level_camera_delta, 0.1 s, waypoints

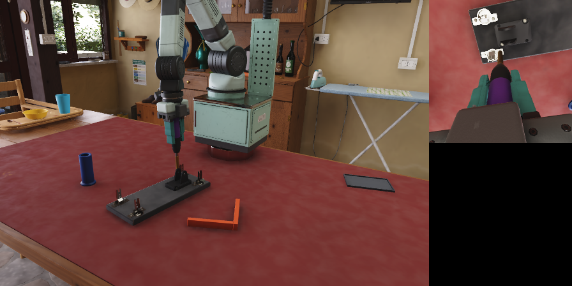R -119 325 970, 6 100 -4, -64 1 -77, 30. Camera 1240, 1 33 94, 100 -2 0

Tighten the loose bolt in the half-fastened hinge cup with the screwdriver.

R504498498503500503471
